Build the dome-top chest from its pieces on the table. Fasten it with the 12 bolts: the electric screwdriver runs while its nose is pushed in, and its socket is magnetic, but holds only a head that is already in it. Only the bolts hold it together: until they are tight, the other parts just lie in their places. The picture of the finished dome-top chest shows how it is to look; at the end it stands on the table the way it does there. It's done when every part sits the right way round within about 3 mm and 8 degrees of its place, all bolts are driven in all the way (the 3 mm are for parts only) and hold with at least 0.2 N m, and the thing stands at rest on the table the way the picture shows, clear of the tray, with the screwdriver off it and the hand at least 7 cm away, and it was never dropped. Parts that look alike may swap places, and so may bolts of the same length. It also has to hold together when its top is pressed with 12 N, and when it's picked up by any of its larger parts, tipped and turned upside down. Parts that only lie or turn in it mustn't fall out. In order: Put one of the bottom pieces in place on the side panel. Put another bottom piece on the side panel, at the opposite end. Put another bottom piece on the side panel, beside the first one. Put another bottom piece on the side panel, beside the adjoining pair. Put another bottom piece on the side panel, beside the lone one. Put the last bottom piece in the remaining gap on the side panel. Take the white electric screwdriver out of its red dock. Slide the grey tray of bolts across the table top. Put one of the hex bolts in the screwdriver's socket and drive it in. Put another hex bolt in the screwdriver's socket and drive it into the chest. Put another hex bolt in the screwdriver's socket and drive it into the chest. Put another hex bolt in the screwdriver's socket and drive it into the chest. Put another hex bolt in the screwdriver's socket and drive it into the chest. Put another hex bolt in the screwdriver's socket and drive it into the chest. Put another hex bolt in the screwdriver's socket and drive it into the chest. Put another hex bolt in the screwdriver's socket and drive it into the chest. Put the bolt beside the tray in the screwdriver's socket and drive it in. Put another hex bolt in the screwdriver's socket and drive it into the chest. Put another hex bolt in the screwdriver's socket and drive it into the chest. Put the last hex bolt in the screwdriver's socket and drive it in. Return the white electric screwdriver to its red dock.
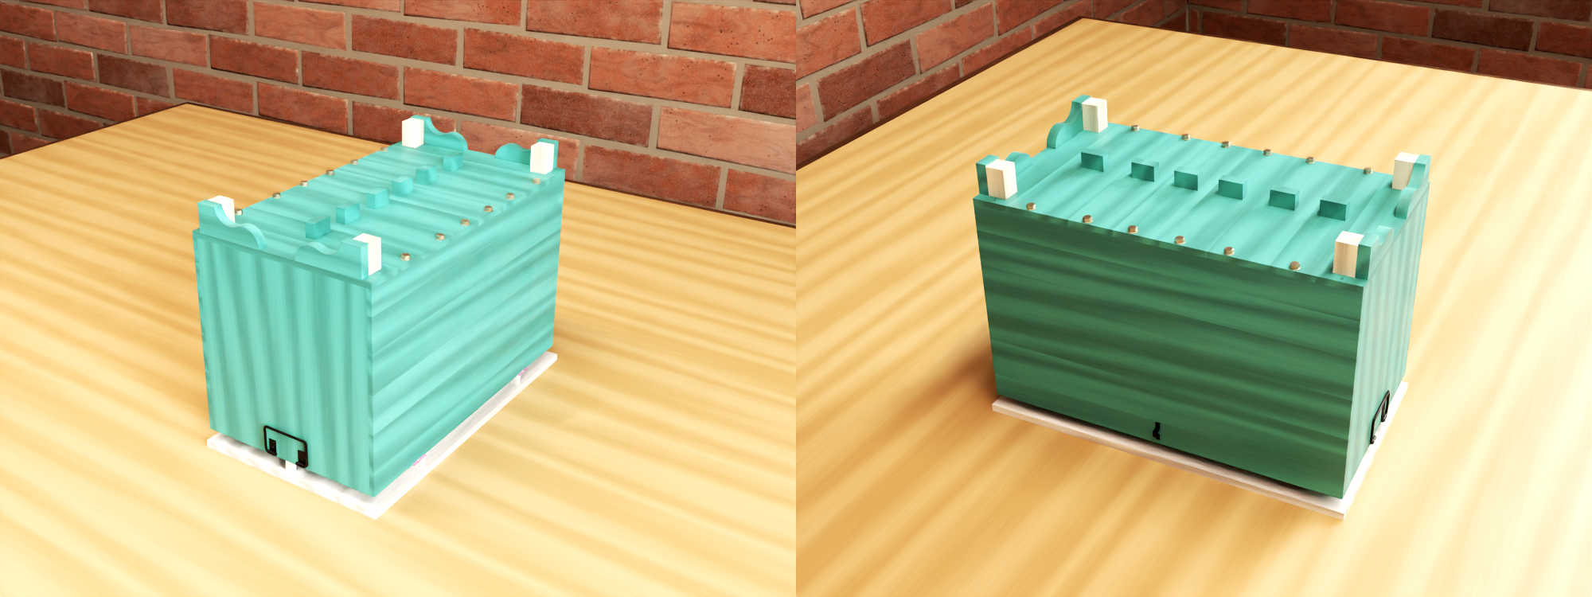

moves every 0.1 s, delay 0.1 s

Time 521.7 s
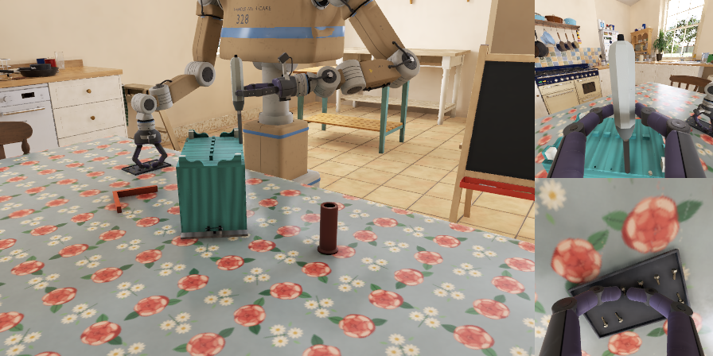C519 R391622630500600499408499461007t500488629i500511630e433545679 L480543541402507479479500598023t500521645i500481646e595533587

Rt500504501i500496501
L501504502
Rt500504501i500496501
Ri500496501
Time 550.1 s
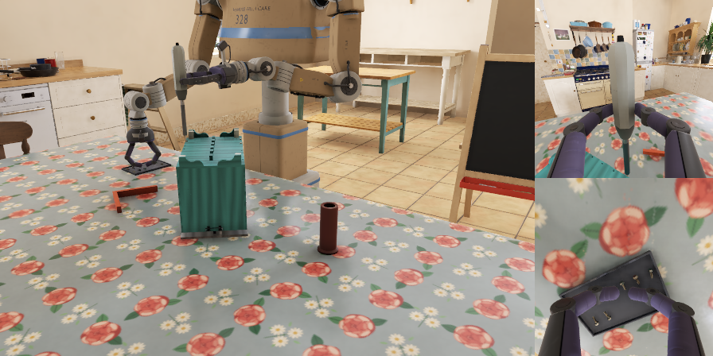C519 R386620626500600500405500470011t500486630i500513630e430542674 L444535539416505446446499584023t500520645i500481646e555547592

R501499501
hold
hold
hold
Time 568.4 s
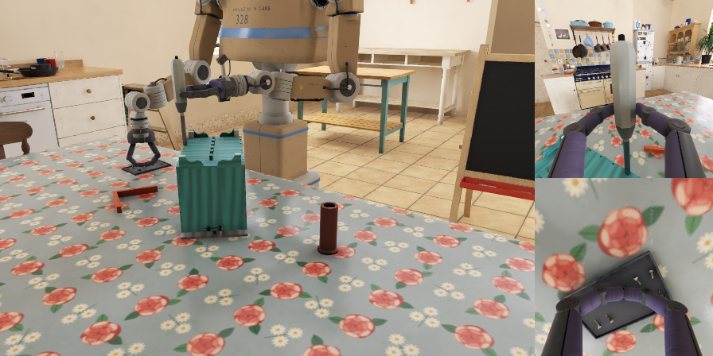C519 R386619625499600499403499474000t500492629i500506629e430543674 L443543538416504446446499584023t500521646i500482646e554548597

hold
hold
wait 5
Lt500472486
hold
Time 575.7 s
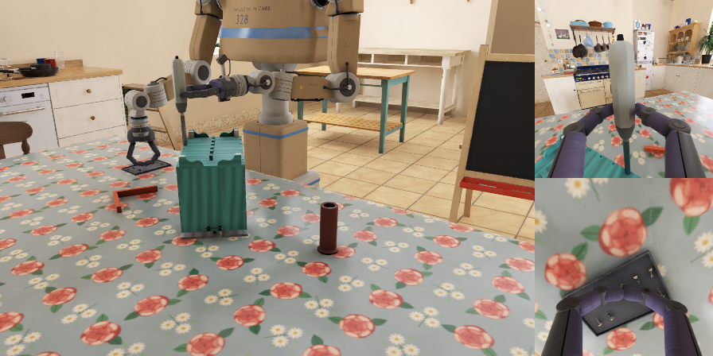C519 R386619625499600499403499474000t500492629i500506629e430543674 L443543538416504446446499584023t500521645i500481646e554548597

R502465500496501501500 L501488502501493499500t500473488
R505456498495501501500 L501483501
R508450495493500502500 L501477501500501501500
R511449492492500502500t500503499 L501479501502504502500i500539479
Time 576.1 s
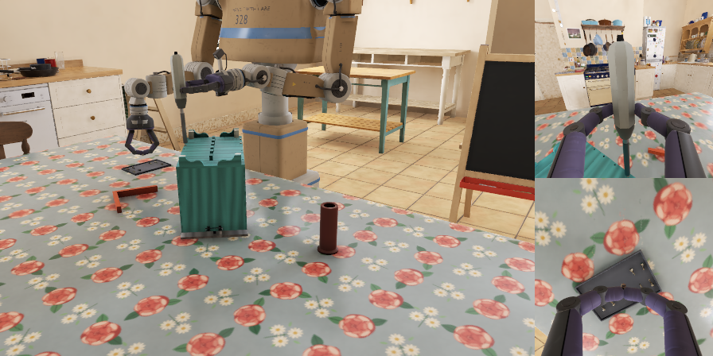C519 R387606625498600494403497475000t500492629i500506629e433545678 L443539538422506438438499579023t500520645i500481646e549548602

R513450490491501502500 L500479501506506505500
R515450487489501502500 L499479502511507507500
R517453484488501502500 L499479504513507507500t500474488i500539478
R519455481487501503500e505500498 L499479504514506507500
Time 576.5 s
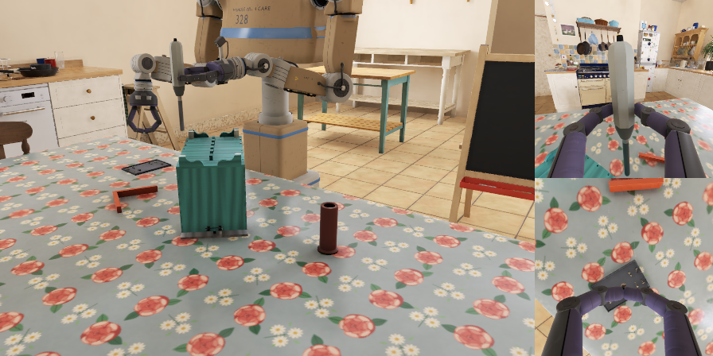C519 R392583619494597479403489477000t500492629i500506629e438546680 L442530539416507446445486583023t500520645i500480647e550547597

R521458477486501503500 L497479505514505507500
R523459475485500503500 L496479506514503507500
R525461473485500503500t500505497i500495498 L495478507514502507500
R525465473485501503500 L495480507514502507500
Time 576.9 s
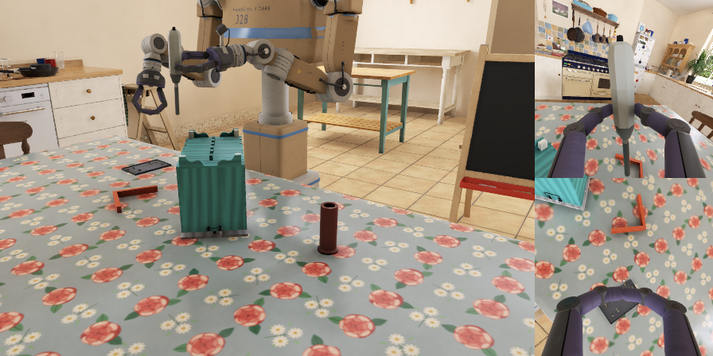C519 R401567610490591460404481481000t500493630i500505628e440546680 L441522541413508452453465581023t500520645i500480646e547546594

R493510510504500499500 L503504499495500498500
Ri500494497
hold
L500497502
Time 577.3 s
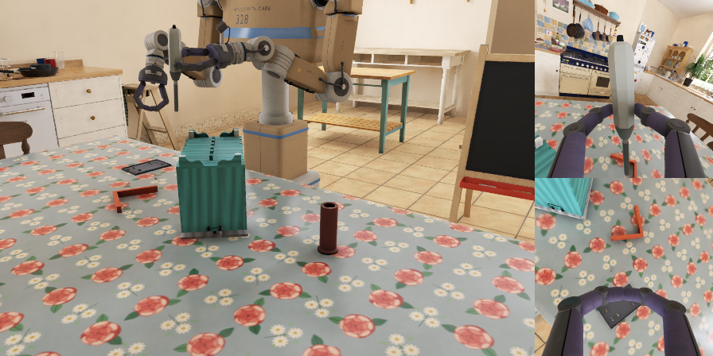C519 R400568610490592461404481481000t500494629i500505629e440546680 L441523540412508452453466581023t500520645i500480646e548547594

R501499501
Rt500504498
hold
hold
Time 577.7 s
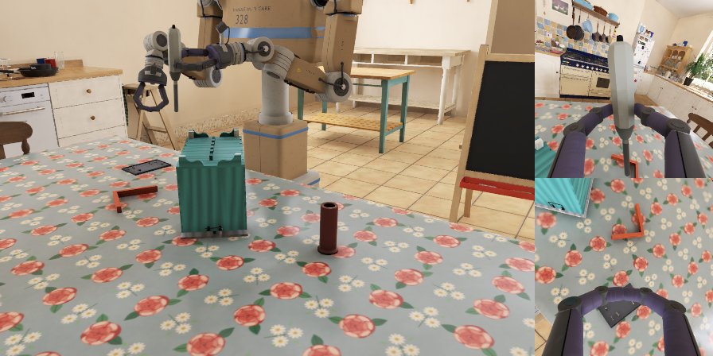C519 R400568610490592461404481481000t500494629i500505629e440546680 L441523541412508452453467582023t500520645i500480646e548547594

hold
hold
hold
hold
hold
hold
hold
hold
hold
hold
hold
hold
hold
Li500540477
hold
hold
hold
hold
hold
hold
hold
hold
hold
hold
hold
hold
hold
hold
hold
hold
hold
hold
hold
Lt500475489
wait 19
R500506503502499500500
R500517506505499499500
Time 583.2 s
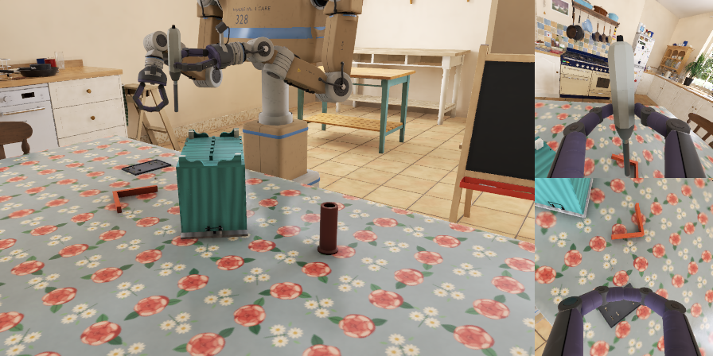C519 R400569611490592462404482480000t500494629i500505629e440546680 L441523541412508452453467581023t500520645i500480646e548547594

R499529512507499498500
R499537519509499498500
R500542525510498498500
R500543528510498499500
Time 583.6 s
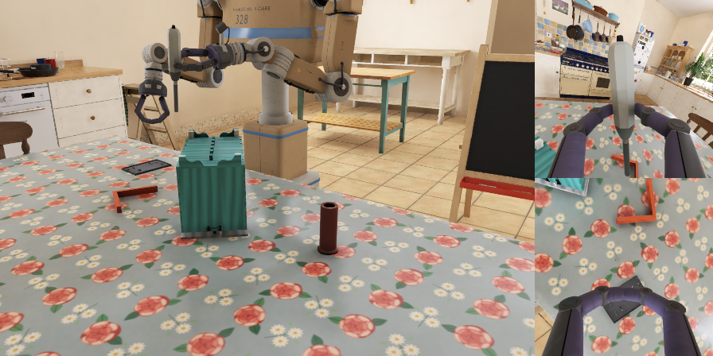C519 R399583617493596473404487477000t500494629i500505629e442547684 L441523541412508452453467581023t500520645i500480646e548547594

R500544530510498498500
R500543531510498498500
R500543530510498498500
R500543529510498498500
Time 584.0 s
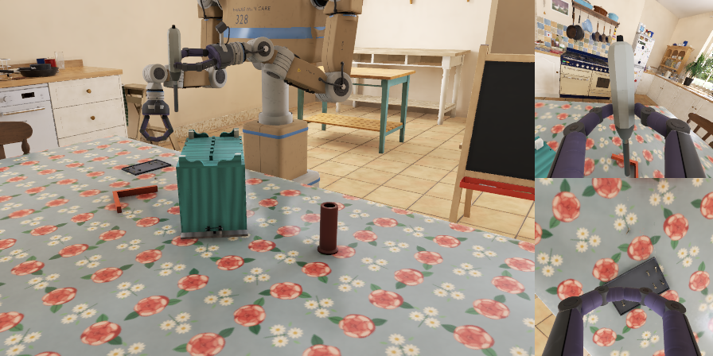C519 R399602630497599487404494472000t500494629i500505629e444548688 L441523541412508452453467581023t500520645i500480646e548547594

R500539524509498498500t500502499i500496498
R500535520509498498500t500497500i500502500
R500526511506499499500t500493501i500507501
R501520505t500493501i500508502 Li500540476
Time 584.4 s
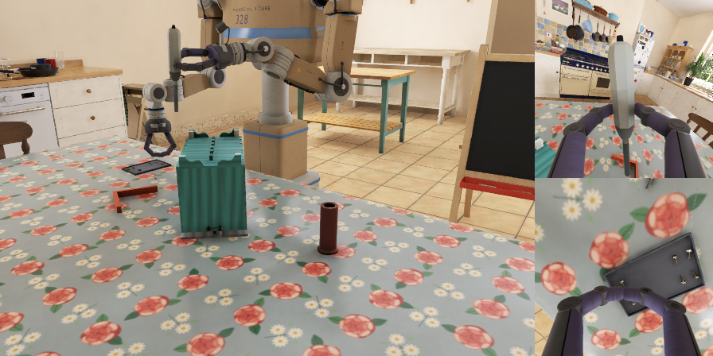C519 R399616638500600499405500469000t500492629i500505629e443548689 L441523541412508452453467581023t500520645i500480646e548547594

R501510502i500507501
hold
hold
hold
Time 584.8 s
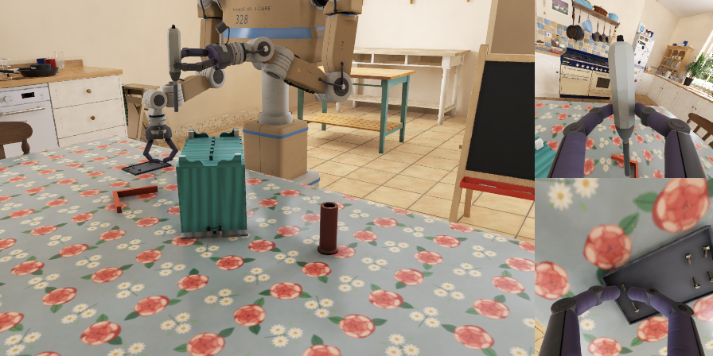C519 R399620638500600499405500470010t500486630i500513630e442548688 L441523541412508452453467581023t500520645i500481646e548547594

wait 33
R501500500500499500500
R501501500500497500500
R502502500500497501500
R501503500
R500503500500499500500
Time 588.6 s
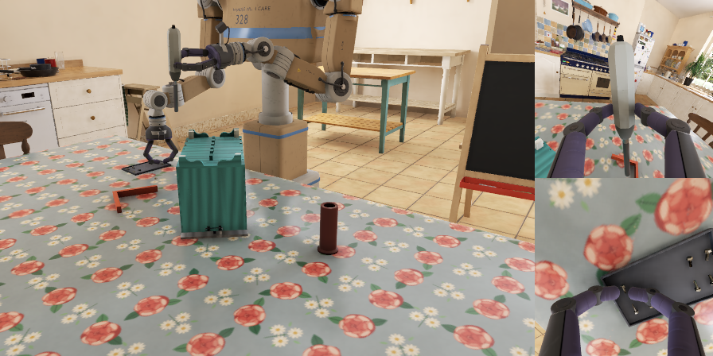C519 R399621638500600499406499467010t500486630i500513630e442548688 L441523541412508452453467581023t500520645i500481646e548547594

R498502499
R498502499
R497501499
R497500500
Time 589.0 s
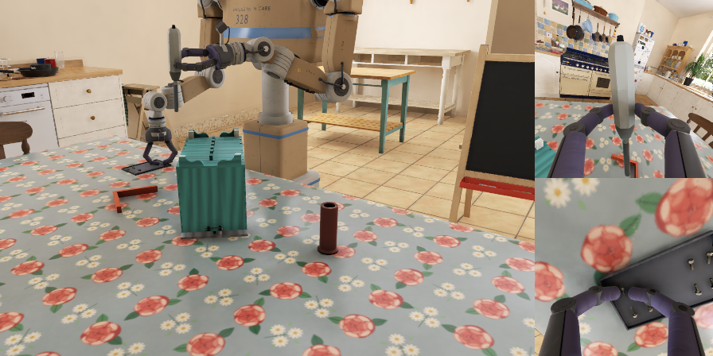C519 R398622637500600500406500466010t500487629i500513630e441548687 L441523541412508452453467581023t500520645i500481646e548547594

R497500500t500499501
R498501500
Ri500500501
R499500500
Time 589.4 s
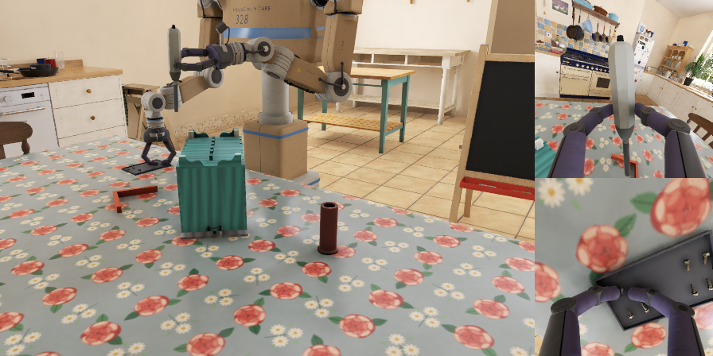C519 R397622637500600500406500466009t500487629i500513630e440547686 L441523541412508452453467581023t500520645i500481646e548547594

hold
hold
hold
Rt500499502i500502502
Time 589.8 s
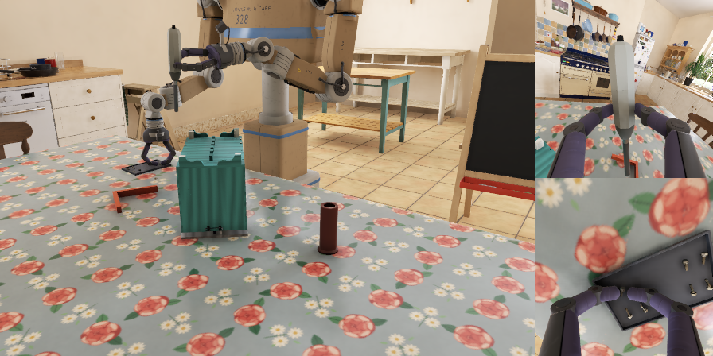C519 R397622637500600500406500466009t500486629i500512630e440547686 L441523541412508452453467581023t500520645i500481646e548547594

hold
hold
R501500501
Ri500502502
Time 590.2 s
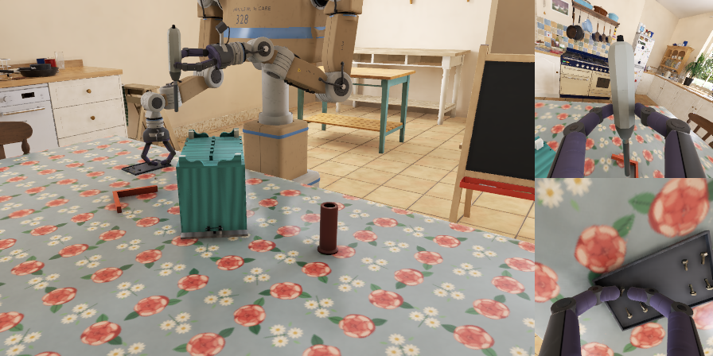C519 R397622637500600499406500466009t500487630i500512631e440547686 L441523541412508452453467581023t500520645i500481646e548547594

hold
Ri500502502
Ri500503501
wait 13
Ri500501501
Rt500498501
hold
hold
Ri500501502
hold
hold
hold
hold
hold
Rt500499501
hold
hold
hold
Rt500505500i500495500
hold
R501500502i500495500
Rt500504500i500495500
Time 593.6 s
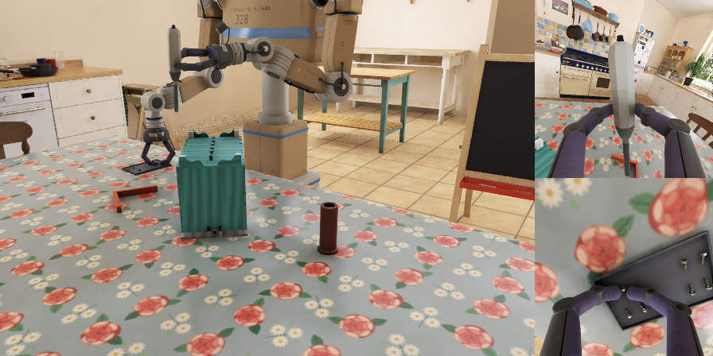C519 R397622637500600499406499466004t500489630i500510630e440547686 L441523541412508452453467581023t500520645i500481646e548547594

Rt500499499i500499499
Rt500501498i500496497
Rt500502499i500495498
Rt500503499i500495498
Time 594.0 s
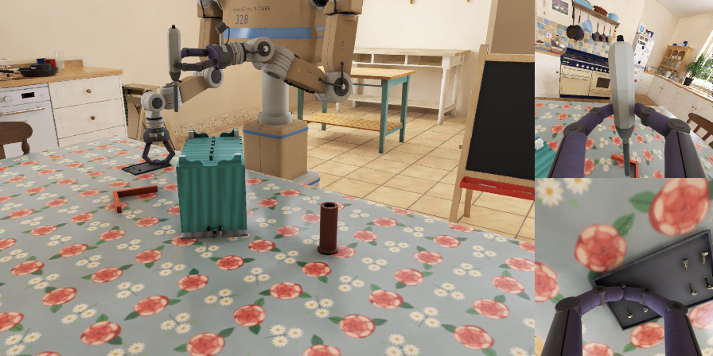C519 R397622637500600500406500466000t500491629i500506629e440547686 L441523541412508452453467581023t500520645i500481646e548547594

Rt500504499i500495498
Rt500504498i500494497
R500500500i500493496
hold
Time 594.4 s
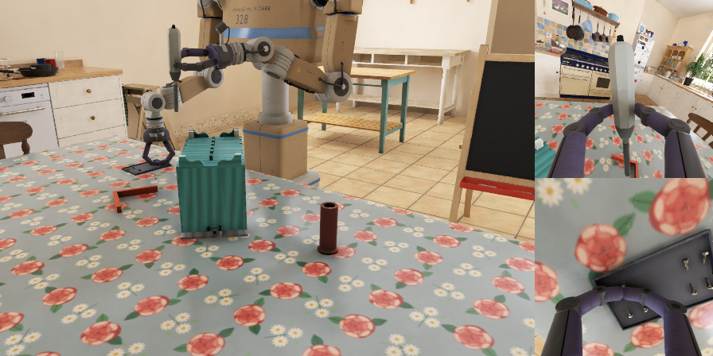C519 R397622637500600500406500466000t500492629i500506630e441547686 L441523541412508452453467581023t500520645i500481646e548547594

hold
R501500501
Rt500505498
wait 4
R501497501
R501494501
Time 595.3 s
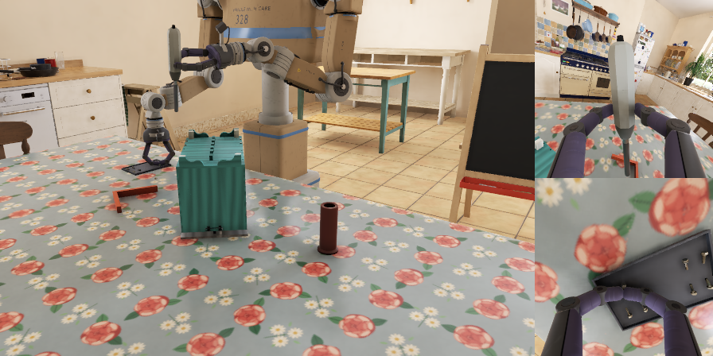C519 R397622637500600499406500466000t500492629i500506630e440547686 L441523541412508452453467581023t500520645i500481646e548547594

R500491501
R500490501t500504497
R501492501
hold
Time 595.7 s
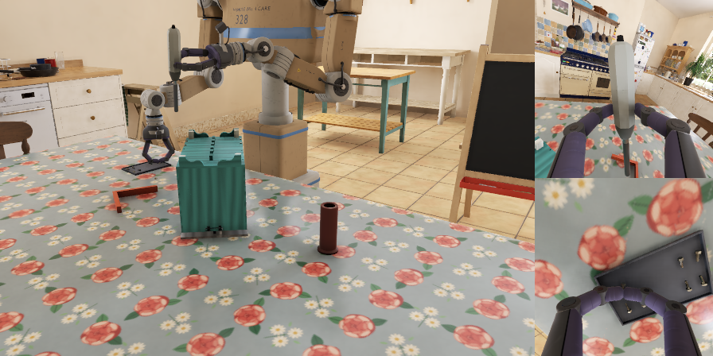C519 R397619637500600499406499466000t500492630i500506630e441547687 L441523541412508452453467581023t500520645i500481646e548547594

hold
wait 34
Lt500475489
R500496500
R500488500499500500500 L501497501502499500500
